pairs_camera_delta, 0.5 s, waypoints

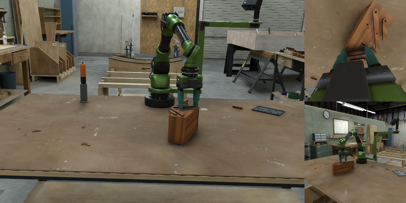R 147 13 1264, -2 96 26, -95 6 -29, 56. Camera 473, 3 -96 -26

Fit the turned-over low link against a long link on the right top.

position x=+0 y=+5 z=+2 grip=-10
